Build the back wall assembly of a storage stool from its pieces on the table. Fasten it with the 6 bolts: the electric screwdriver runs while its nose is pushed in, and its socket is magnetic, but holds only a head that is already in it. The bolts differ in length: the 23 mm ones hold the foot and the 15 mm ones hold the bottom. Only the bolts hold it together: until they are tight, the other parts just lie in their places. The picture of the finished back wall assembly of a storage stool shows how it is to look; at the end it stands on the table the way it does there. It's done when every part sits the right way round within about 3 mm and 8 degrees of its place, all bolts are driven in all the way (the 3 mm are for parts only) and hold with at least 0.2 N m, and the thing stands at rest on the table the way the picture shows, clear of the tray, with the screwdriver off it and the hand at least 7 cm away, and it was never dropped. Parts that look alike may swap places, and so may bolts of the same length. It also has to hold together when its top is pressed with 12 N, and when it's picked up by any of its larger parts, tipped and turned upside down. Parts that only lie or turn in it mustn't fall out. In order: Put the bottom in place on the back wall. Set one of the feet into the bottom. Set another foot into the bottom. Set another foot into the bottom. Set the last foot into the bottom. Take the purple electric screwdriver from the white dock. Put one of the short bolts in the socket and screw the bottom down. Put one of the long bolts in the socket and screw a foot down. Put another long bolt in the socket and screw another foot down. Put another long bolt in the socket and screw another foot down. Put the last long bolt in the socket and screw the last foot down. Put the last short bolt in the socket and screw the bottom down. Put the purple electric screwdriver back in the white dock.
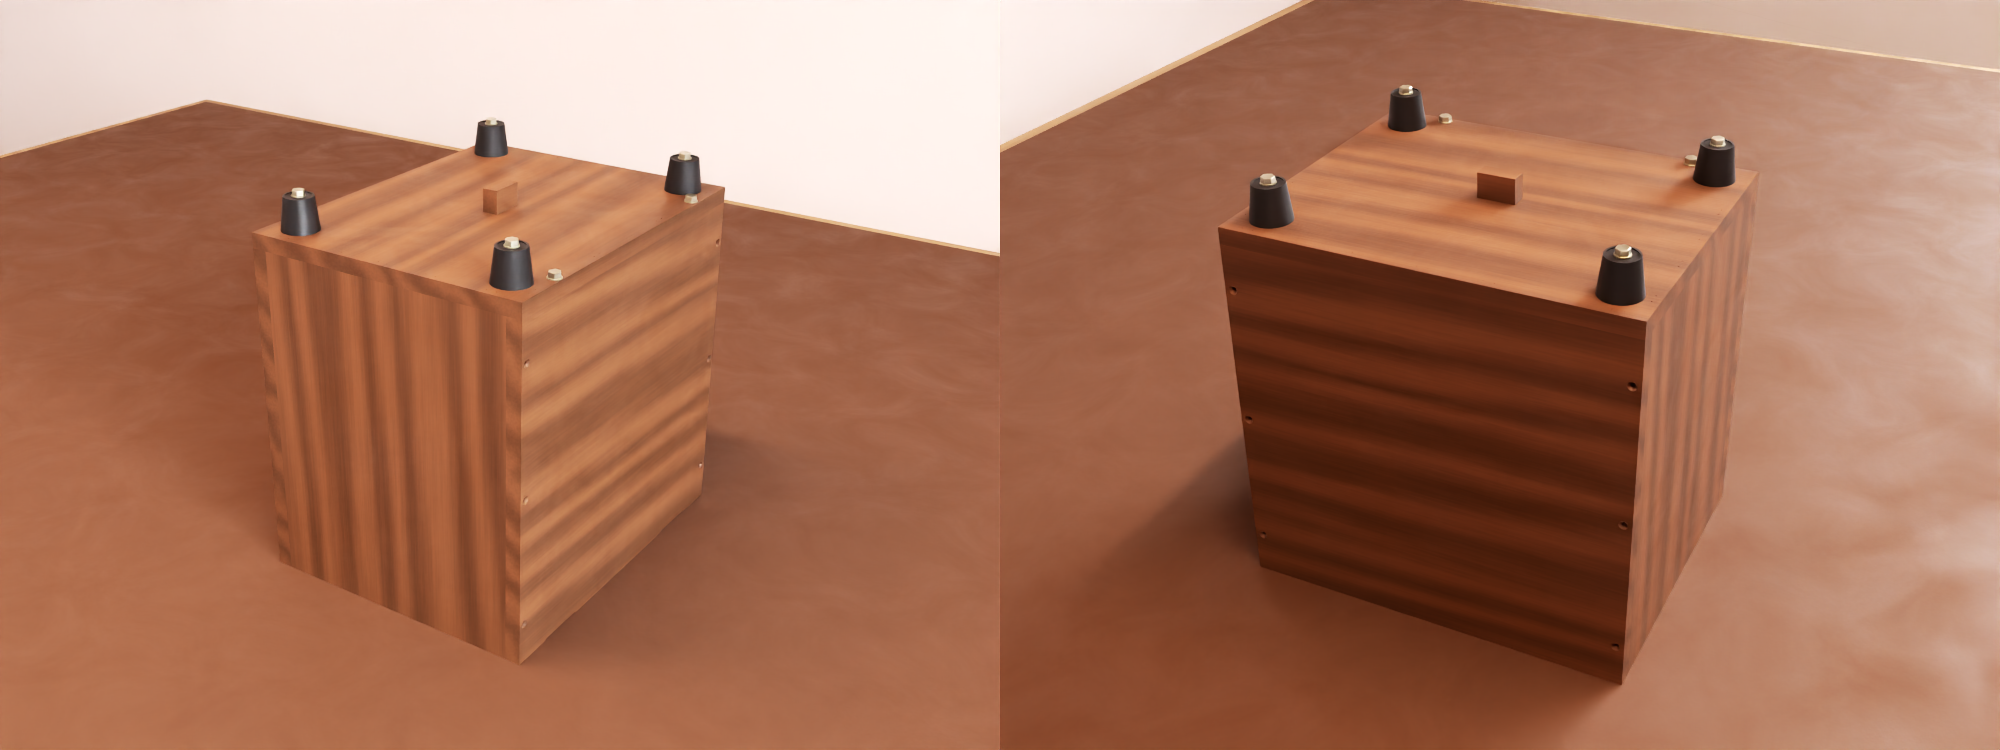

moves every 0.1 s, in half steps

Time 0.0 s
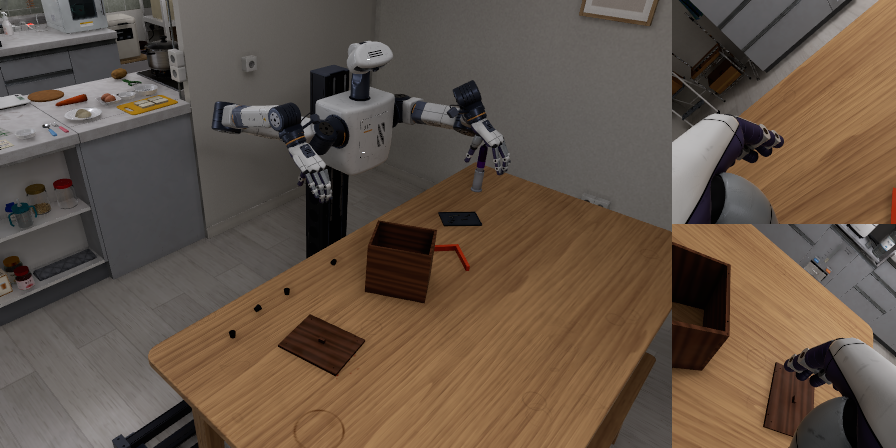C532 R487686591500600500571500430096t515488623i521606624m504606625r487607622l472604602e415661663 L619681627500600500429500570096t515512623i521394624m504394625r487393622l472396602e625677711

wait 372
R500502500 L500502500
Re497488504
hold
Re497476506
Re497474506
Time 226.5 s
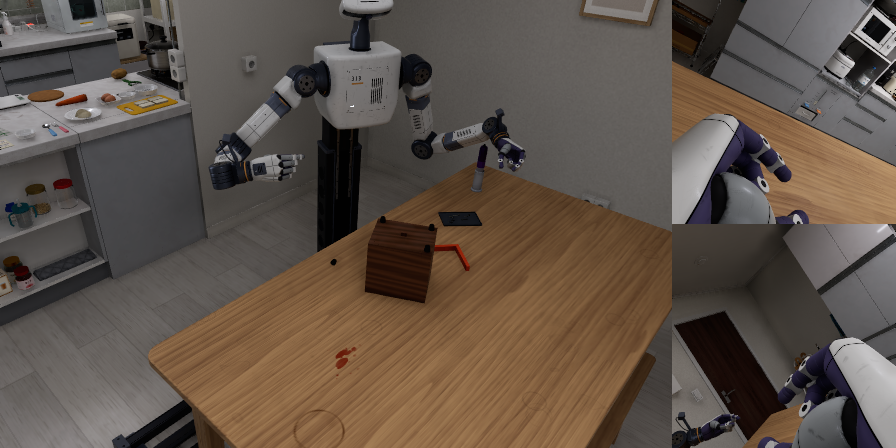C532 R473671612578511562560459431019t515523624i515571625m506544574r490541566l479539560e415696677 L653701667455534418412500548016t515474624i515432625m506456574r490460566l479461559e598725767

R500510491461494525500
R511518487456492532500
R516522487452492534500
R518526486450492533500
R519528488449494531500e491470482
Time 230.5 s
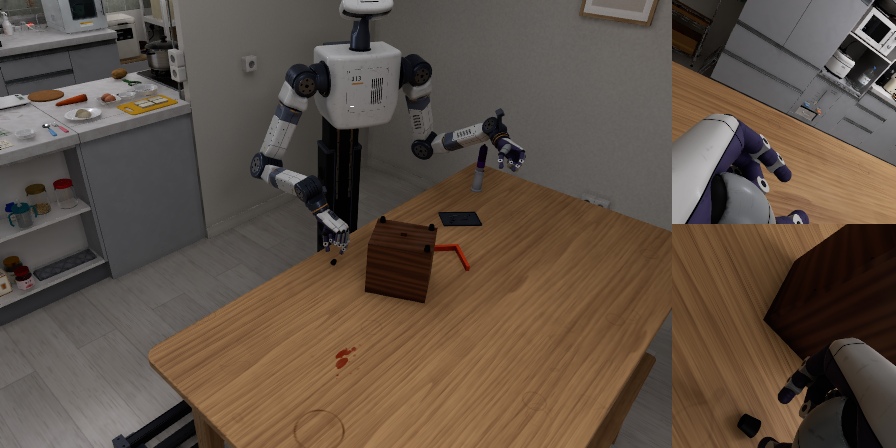C532 R504754614493597477595500469019t515523624i515571625m506544574r490541566l479539560e440721696 L653701667455534418412500548016t515474624i515432625m506456574r490460566l479461559e598725767

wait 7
Rt500502500
R500502500498500501500t500503500i500499500
R499504503493500504500t501507499i501494499m501500498r500500498l500500498
R500508504485500506500t501509498i501492499m501500497r500500497l500500497
R500512504475500508500i501493499m500500497l501500497
R500518504469500510500t500505499i500495499m500500497r500500497l501501497e509510552
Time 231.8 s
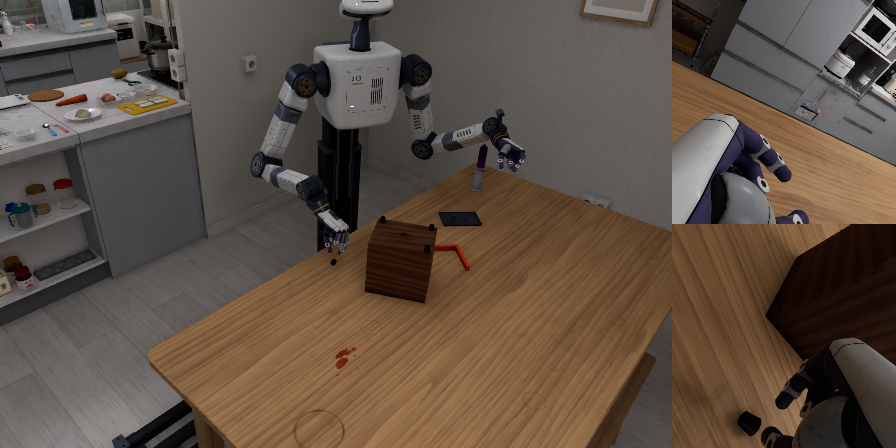C532 R504756614489594468595500469006t516532623i516563624m506544571r490541563l479539557e439721700 L653701667455535418412500548016t515474624i515432625m506456574r490460566l479461559e598725767

R501520506464502512500t499494501i499504501m500500503r500500502l500500502
R502520508462502513500t499493502r500500502l500500502
R504520507462500513500l500499502
R503520505465500511500r500500502l500500502
R502522504471500509500
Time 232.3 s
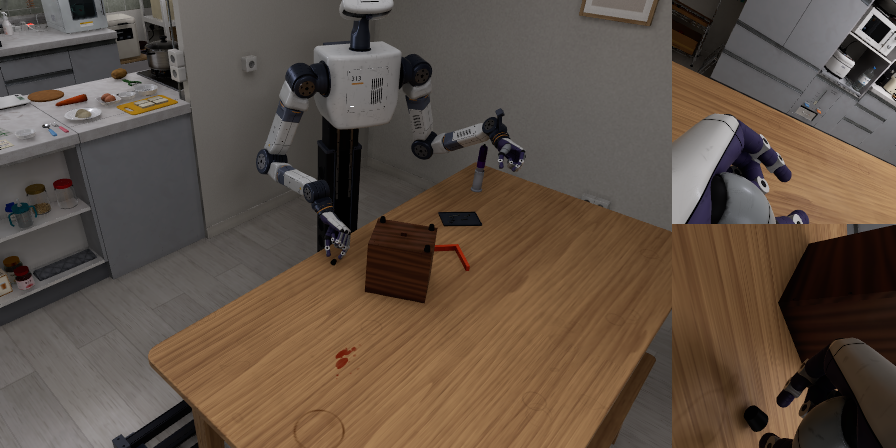C532 R504760614480578441595500469014t515526625i515567625m506544574r490541565l479539558e443724714 L653701667455534418412500548016t515474624i515432625m506456574r490460566l479461559e598725767

R502524504479500507500
R501526502487500505500
R500520500
R500516500
R500508500
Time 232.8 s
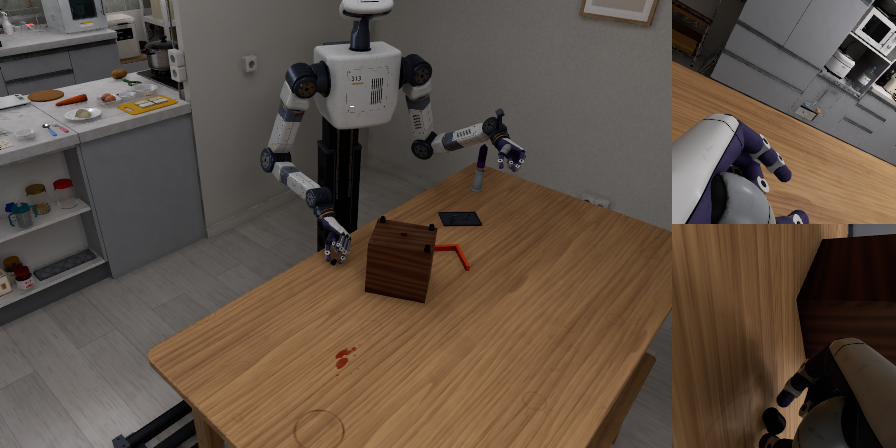C532 R504765614478571433595500468014t515526625i515567625m506544574r490541566l479539560e446724720 L653701667455535418412500548016t515474624i515432625m506456574r490460566l479461559e598725767

hold
hold
Rt500506500i500496501
hold
Ri500495500
Rt500505499i500495499r500500499
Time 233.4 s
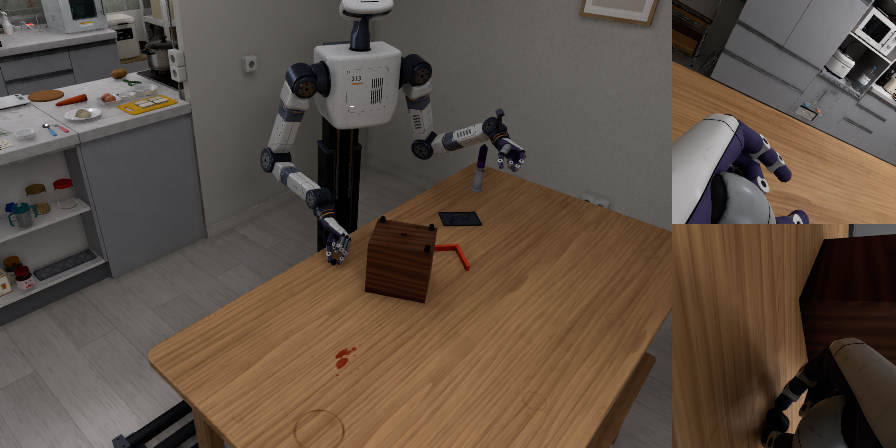C532 R504765614478571433595500468007t515532625i515563626m507544574r490541566l479539560e446724720 L653701667455534418412500548016t515474624i515432625m506456574r490460566l479461559e598725767

Rt500501500i500498500r500499500
Ri500499500
hold
Ri500498499
Rr500501500
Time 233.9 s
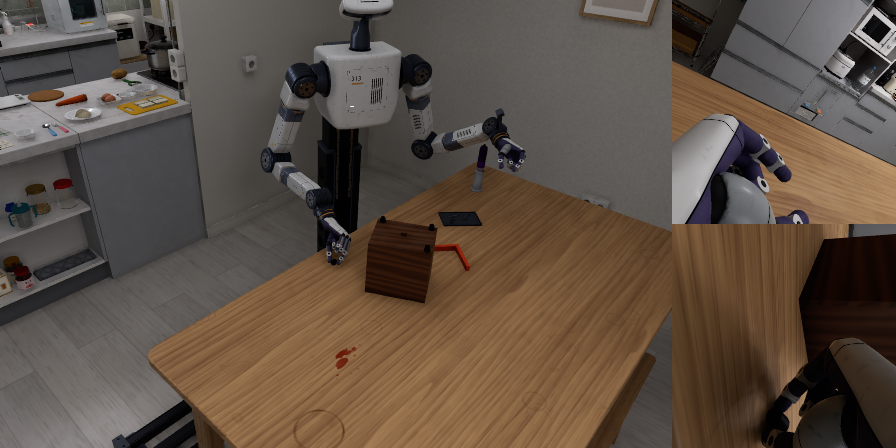C532 R504765614478571433595500468006t515532625i515562626m507544574r490540566l479539560e446724720 L653701667455534418412500548016t515474624i515432625m506456574r490460566l479461559e598725767

hold
Rt500501499
hold
hold
hold
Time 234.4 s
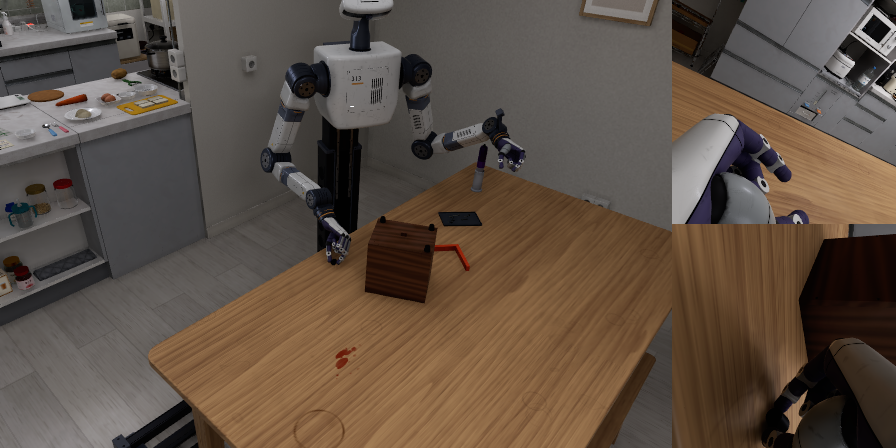C532 R504765614478571433595500468006t515532624i515561625m506544574r490541566l479539560e446724720 L653701667455534418412500548016t515474624i515432625m506456574r490460566l479461559e598725767

hold
Rt501504499i501495499m500500499r500500499l500500499
Rt501507498i501493498m500500497r500500497l500500497
hold
Rm500500497r500500497l500500497
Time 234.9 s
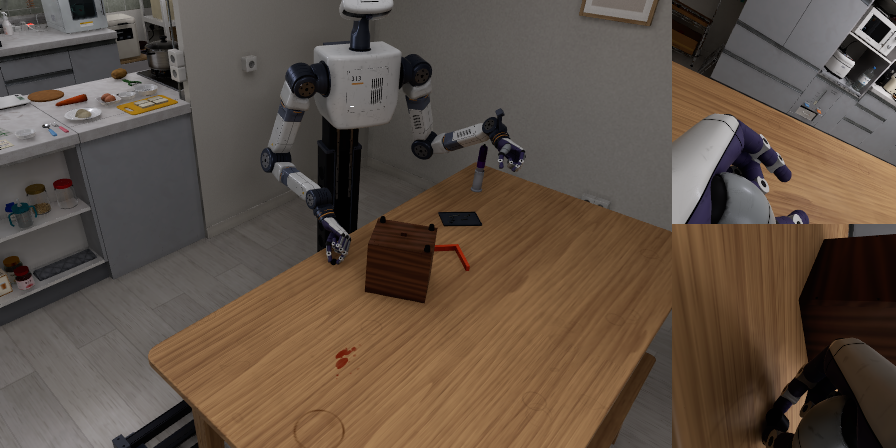C532 R504765614478571433595500468004t515533624i516560625m507544572r490541564l479539557e446724720 L653701667455534418412500548016t515474624i515432625m506456574r490460566l479461559e598725767

Rm500500497r500500497l500500498
Rt500506499m500500497l500500498
Rm500500497r500500497l500501498
R500498500t500505499i501496499m500500497
R500494500t500504499r499501498l500501499
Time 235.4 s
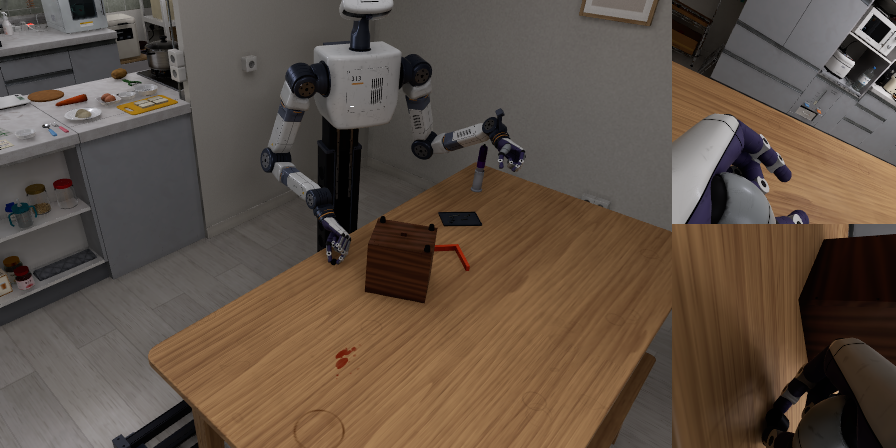C532 R504765614478571433595500468005t515532624i516560625m507544567r490541559l479540554e446724720 L653701667455534418412500548016t515474624i515432625m506456574r490460566l479461559e598725767

R500486500i500497499
R497478499t500503499m500500501r500501500
R493466495504504498500i500498499r500500501l500500501
R484456490510508497500m500500502r500500502
R473446483517512493500l500500502
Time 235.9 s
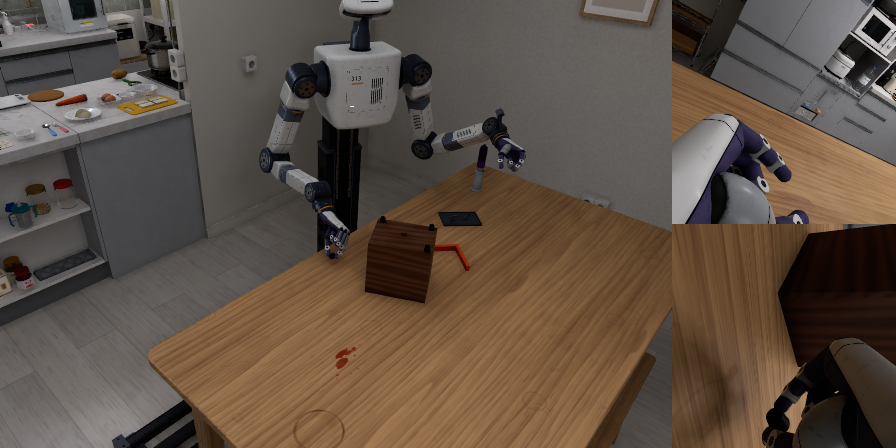C532 R502758613476574437594500465005t515533624i515561625m507544568r490541560l479540554e445724718 L653701667455534418412500548016t515474624i515432625m506456574r490460566l479461559e598725767

R457442473526518489500t500502500
R443440464532524483500m500500501r500500501
R431438459539528480500e491496430
R423436457542530476500l501499501
R420436458542532473500i500498500
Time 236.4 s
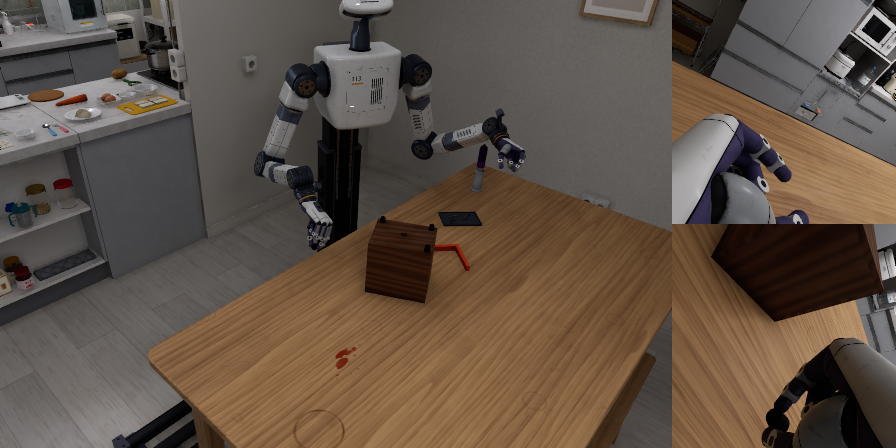C532 R488745606479591464585499448005t515532624i516561625m507544569r490541562l479540556e441723704 L653701667455534418412500548016t515474624i515432625m506456574r490460566l479461559e598725767

R419436457542532472500m500500501
R418438455540532468500
R418440455537532467500t500503499i500497499e492476425
R413440455534534466500
R414440457533532465500
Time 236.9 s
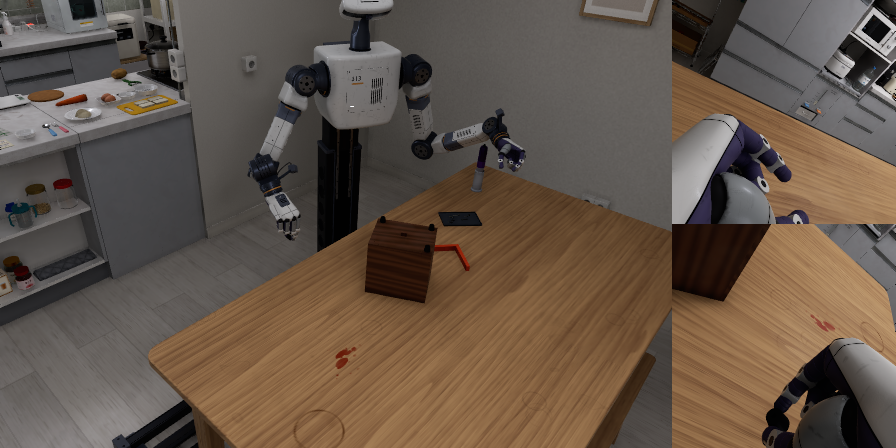C532 R466728596504600502565499424005t515533624i515561625m507544570r490541562l479540556e438717685 L653701667455535418412500548016t515474624i515432625m506456574r490460566l479461559e598725767

R414442457530532462500
R415442459528532458500
R414442461525532458500
R414442461523532458500
R415444463521532458500
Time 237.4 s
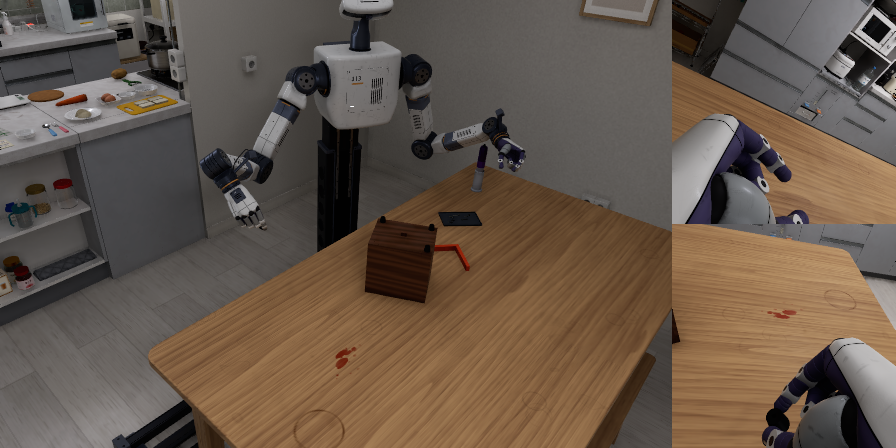C532 R447713586541589518542499409005t515533624i515561625m507544570r490541562l479540556e434708670 L653701667455534418412500548016t515474624i515432625m506456574r490460566l479461559e598725767

R418446464520532456500
R416448465517532455500
R422452467512530458500
R435460471508524464500
R452468478506518472500
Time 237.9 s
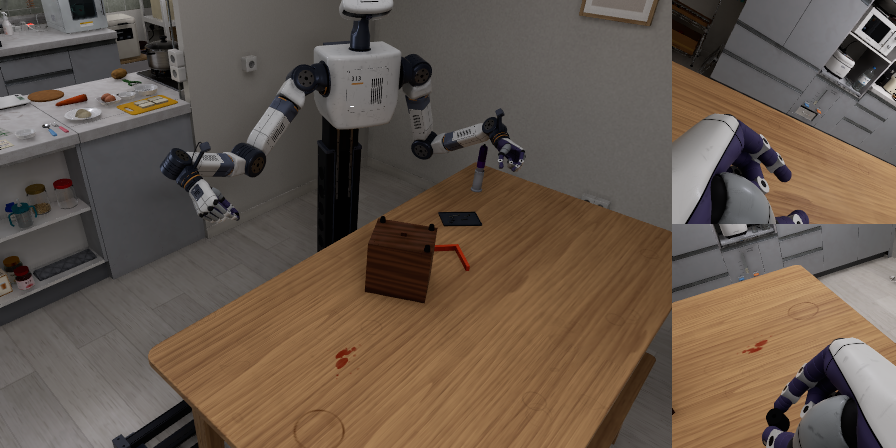C532 R431702579572568514520499402005t515533624i515561625m507544570r490541562l479540556e429697661 L653701667455534418412500548016t515474624i515432625m506456574r490460566l479461559e598725767

R469478484504514482500
R479488491502508490500
hold
hold
hold
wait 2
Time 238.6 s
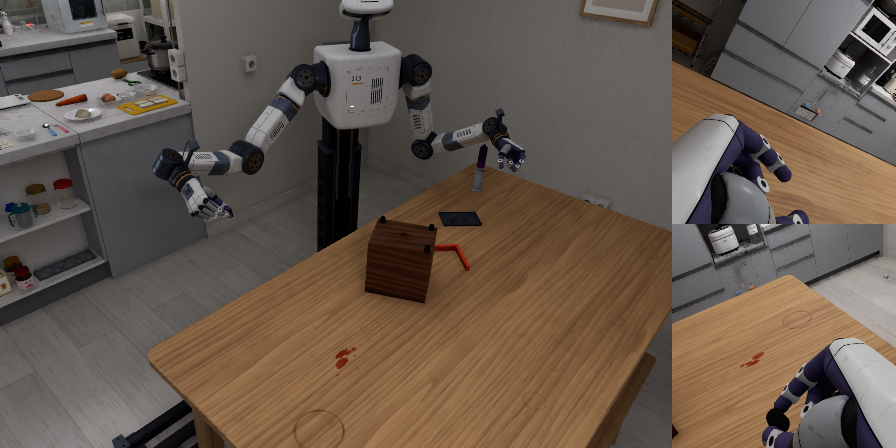C532 R426698576579561511514499401005t515533624i515561625m507544570r490541562l479540556e427694659 L653701667455534418412500548016t515474624i515432625m506456574r490460566l479461559e598725767

Rt501503500 B500501502
B497506512
B493513527
Rt500503499 B490522543
B488529556
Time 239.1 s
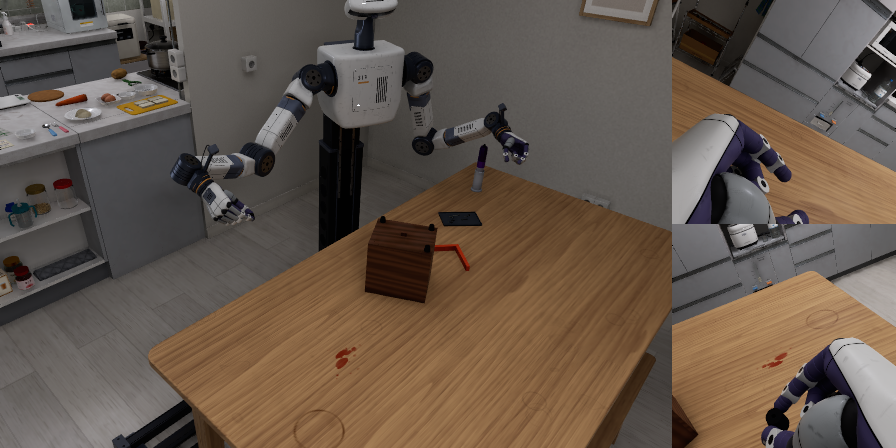C532 R447699573577561518523499403005t515533625i515561625m507544570r490541562l479540556e438694657 L664701685463535414408500539016t515474624i515432625m506456574r490460566l479461559e600725777

B487534565
R503498501500502500500 B488537570
B490538569
B492537567
B494533561
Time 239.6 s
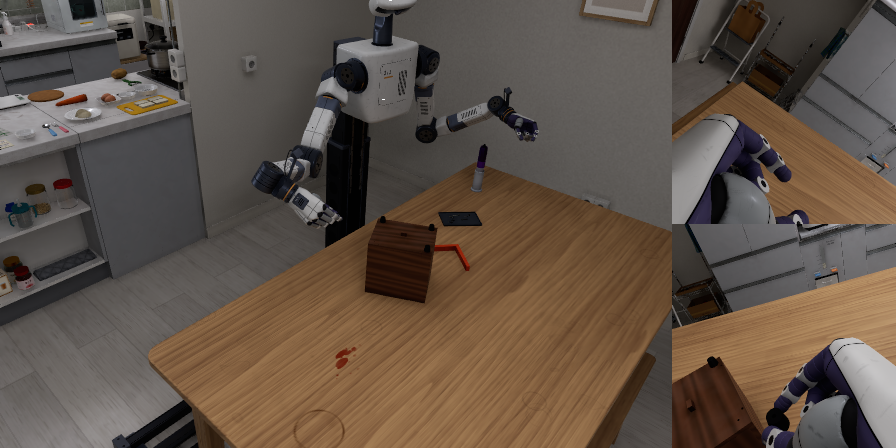C532 R510698575570561536546500411005t515533624i515561625m507544570r490541562l479540556e478694654 L691701738486535407401500515016t515474624i515432625m506456574r490460566l479461559e606725810

B497526549
B499519535
B499510519
hold
hold
